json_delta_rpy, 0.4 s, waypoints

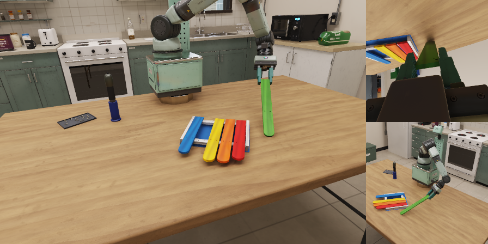R 339 331 145, 59 -34 -73, 50 87 0, 38. Camera 1168 -337 431, -86 28 -43, 32 95 -4

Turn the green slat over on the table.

{"arm": {"position": {"x": -19.7, "y": 11.9, "z": -53.0}, "rotation": {"roll": 9.1, "pitch": 15.2, "yaw": 1.2}, "grip": 0.37}}
